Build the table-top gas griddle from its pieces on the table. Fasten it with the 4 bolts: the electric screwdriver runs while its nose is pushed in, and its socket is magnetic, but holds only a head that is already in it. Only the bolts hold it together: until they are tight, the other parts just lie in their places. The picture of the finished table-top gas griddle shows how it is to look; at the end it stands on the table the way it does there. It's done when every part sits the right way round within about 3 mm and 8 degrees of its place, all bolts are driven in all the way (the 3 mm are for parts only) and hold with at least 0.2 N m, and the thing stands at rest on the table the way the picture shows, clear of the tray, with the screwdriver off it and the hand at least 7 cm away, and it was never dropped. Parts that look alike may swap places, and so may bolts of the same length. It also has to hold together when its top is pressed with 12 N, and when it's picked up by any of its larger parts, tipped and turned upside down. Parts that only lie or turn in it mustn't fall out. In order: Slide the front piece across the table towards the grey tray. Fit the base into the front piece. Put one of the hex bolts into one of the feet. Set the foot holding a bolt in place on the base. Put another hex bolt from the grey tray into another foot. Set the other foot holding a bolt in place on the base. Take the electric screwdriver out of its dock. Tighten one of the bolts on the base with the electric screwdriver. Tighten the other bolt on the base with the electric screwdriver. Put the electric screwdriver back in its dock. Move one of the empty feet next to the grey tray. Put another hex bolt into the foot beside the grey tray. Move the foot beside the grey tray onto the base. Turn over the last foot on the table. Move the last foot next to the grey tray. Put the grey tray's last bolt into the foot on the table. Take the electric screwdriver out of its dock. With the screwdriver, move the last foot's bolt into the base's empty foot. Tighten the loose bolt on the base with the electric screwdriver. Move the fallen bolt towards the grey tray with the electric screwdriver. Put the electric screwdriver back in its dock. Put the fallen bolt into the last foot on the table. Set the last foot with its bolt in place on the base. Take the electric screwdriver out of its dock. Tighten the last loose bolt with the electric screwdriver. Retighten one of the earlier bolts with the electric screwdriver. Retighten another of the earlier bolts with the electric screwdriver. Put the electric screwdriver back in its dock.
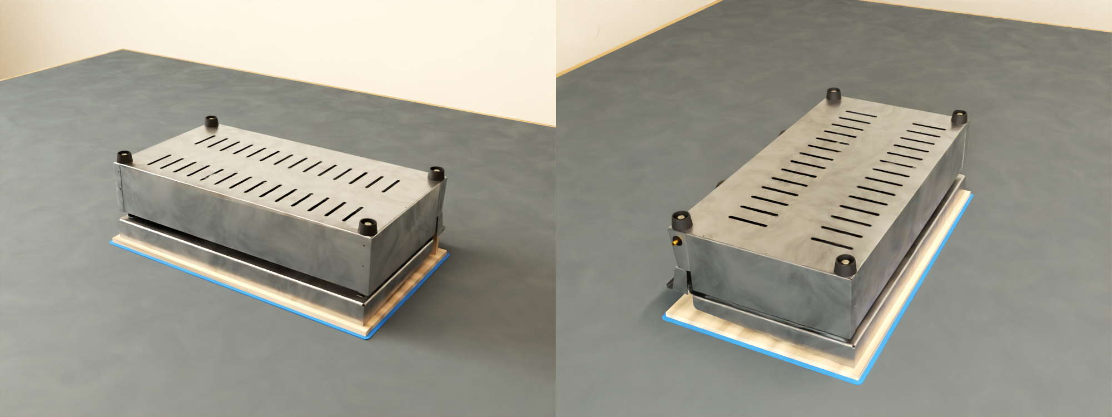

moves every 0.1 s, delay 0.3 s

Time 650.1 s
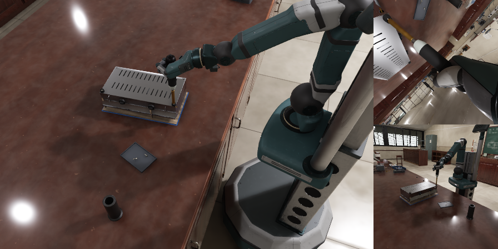C551 R476666457427517566437521425000t536565602i519535571m505535571e610607437

R500503502
R500503502
hold
Ri503512485
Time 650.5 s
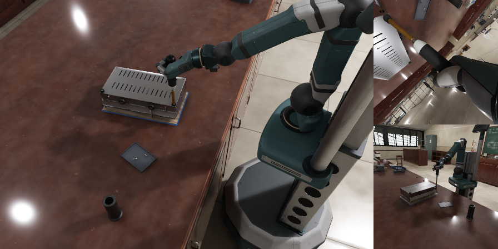C551 R476666457427517567437521425000t536565602i519535571m505535571e610607437

R500503501
hold
Rt498508495
R500503501
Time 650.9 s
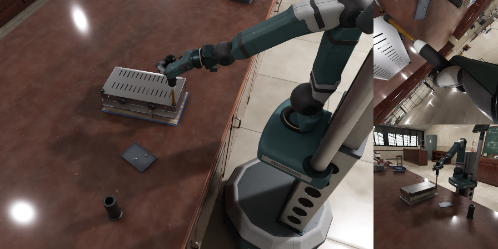C551 R476667458427517567437521426000t536565602i520535571m505535571e609607437

hold
R500504501
hold
hold
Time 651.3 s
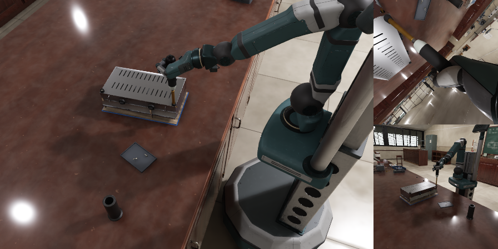C551 R476667457427517567437521426000t536565602i520535571m505535571e609607437

Ri502512484
hold
hold
R500503502
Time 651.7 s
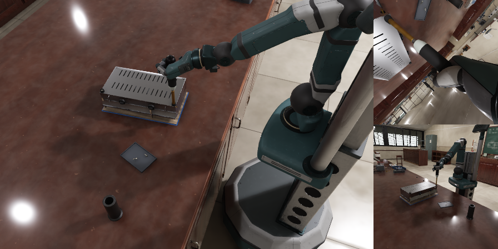C551 R476667457427517567437521425000t536565602i520535571m505535571e609607437

Rm502509480
R500504501
hold
R500503501
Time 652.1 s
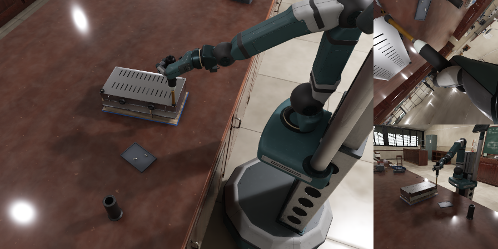C551 R476667458428517567437521426000t536565602i520535571m506535571e609607437

Rm501509480
hold
R500504501
hold
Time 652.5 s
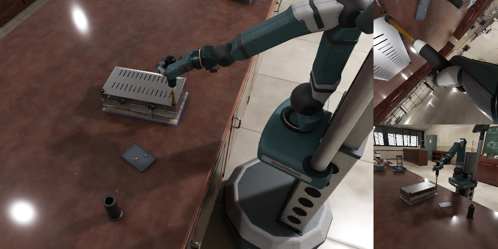C551 R476667457427517567437521426000t536565602i520535571m506535571e609607437

R500503501
hold
R500503502
hold
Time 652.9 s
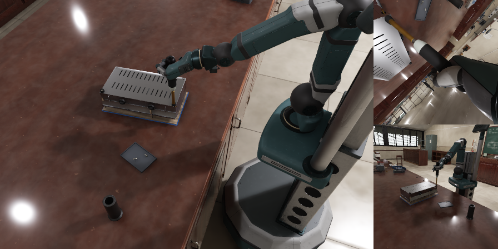C551 R476668457427517567437521425000t536565602i520535571m506535571e609607437

hold
R500503501500500501500
R500504501m500509480
Rt497507496
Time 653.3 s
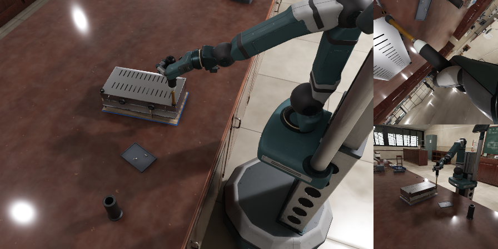C551 R476668458428517567437521426000t536565602i520535571m506535571e609607437

Ri502511484
hold
hold
Rm501509480
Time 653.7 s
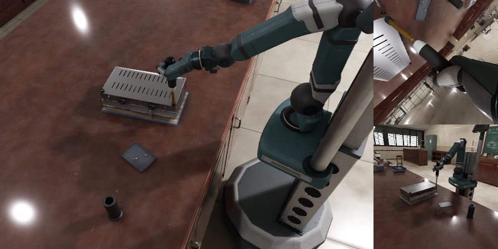C551 R476668457427517566437521425000t536565602i520535571m505535571e609607437

hold
hold
hold
hold
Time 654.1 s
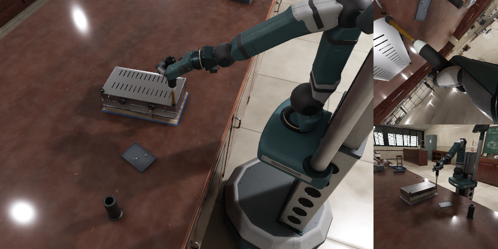C551 R476668457428518567437521426000t536565602i520535571m505535571e609607437

hold
hold
hold
R500501501
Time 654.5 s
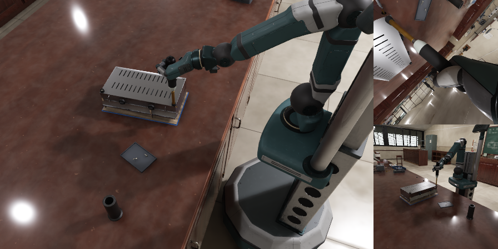C551 R476668458428518567436521426000t536565602i520535571m505535571e609607437

R500497501
R500490501m502509480
R500484501
R500479501
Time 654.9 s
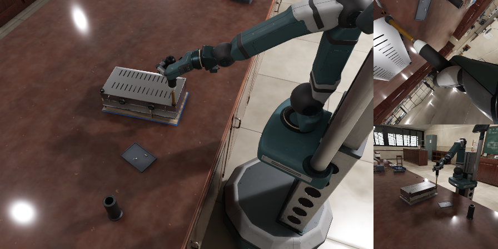C551 R476667458428518567437521426000t536565602i520535571m505535571e609607437

R501482501
R500488501
R501494500m501509480
hold
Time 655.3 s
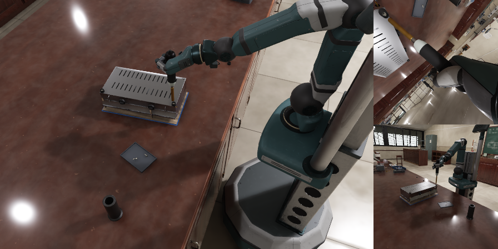C551 R476661458427516567436521426000t536565602i520535571m506535571e612607437

R500499500
hold
Rt498507495m500509480
hold
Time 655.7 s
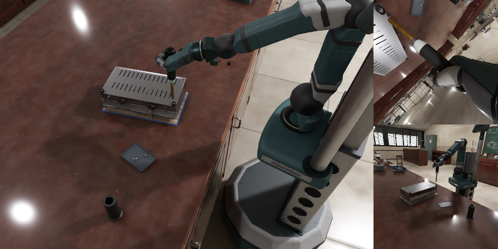C551 R476659458427516567436520426000t536565602i520535571m506535571e613607437

hold
Rt498507496
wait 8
Ri501511484
hold
hold
hold
Rt497506496
hold
hold
Rt497506497
hold
Ri502511484
hold
hold
hold
hold
Rm501509480
hold
hold
hold
hold
Rt498506496
hold
hold
hold
hold
Ri502511484
hold
hold
hold
hold
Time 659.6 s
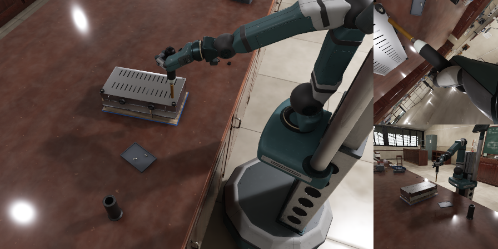C551 R476659458428516567436520426000t537565602i520535571m506535571e613607437

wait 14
Ri503511484
hold
Rt498506497
hold
Ri502511484
hold
Rt498506496
hold
hold
hold
hold
hold
Ri501511484
hold
hold
Rt497506497
hold
hold
hold
hold
hold
hold
hold
hold
hold
hold
Rt497507496
hold
hold
hold
hold
Ri502511484
hold
hold
hold
hold
hold
hold
hold
hold
Rt497507495
hold
hold
hold
hold
hold
Rt498506497
hold
hold
Rm500509480
hold
hold
hold
hold
hold
hold
hold
Ri503512484
hold
hold
Rt497506496
hold
hold
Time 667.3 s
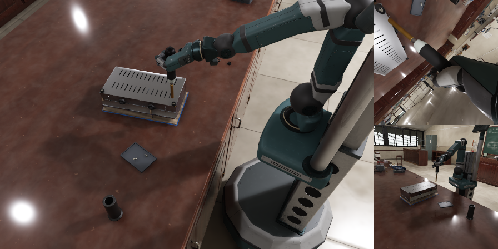C551 R476659458428516567436520426000t537565601i520535571m505535571e613607437

Ri502512484m501510480
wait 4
R499500497
R496500489499497499500
R491499478499495499500
R485499466499492499500
R481500457499491500500
R479501452499490499500
R478499450499490499500t498505497
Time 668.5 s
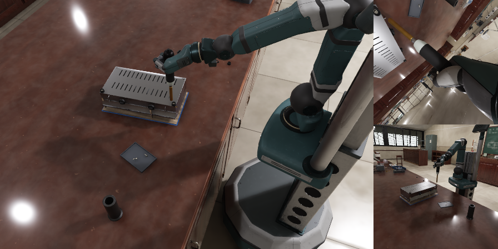C551 R473659452425517564440520423000t537565601i520535571m505535571e610607437

R478498448499490500500
R478497447500490500500
R478497447500490499500
R479498448499491499500
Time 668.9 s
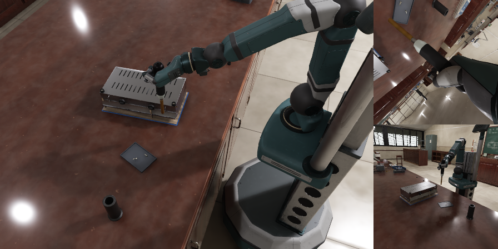C551 R463659431416518551452520415000t537565601i520535571m506535571e601607437

R479499447499491499500
R479499447499491500500i501512484
R479499447499492500500
R479498448499492499500
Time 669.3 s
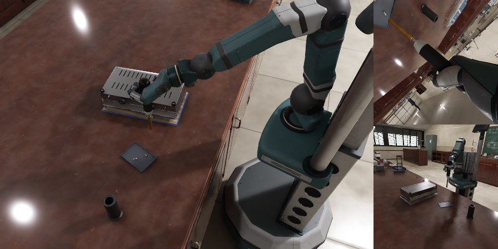C551 R453659411410518541463520409000t537565601i520535571m506535571e590608434

R480497448500492499500t497505497
R481498449500493499500
R480499449499493500500
R479499449499494500500
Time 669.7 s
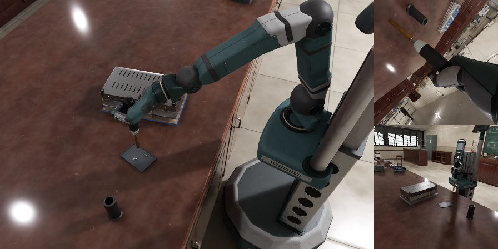C551 R445658393407519532471520406000t537565601i519535571m505535571e579612428

R478499449499494499500
R479499450499494499500i502512485
R481501452499495500500
R485505459500495500500
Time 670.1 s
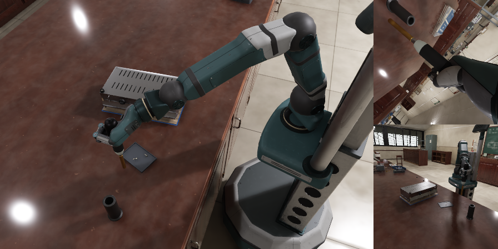C551 R436658373405519524480519404000t536565601i519535571m505535571e567618420

R492511475
R499514489
R502509497
R502502498
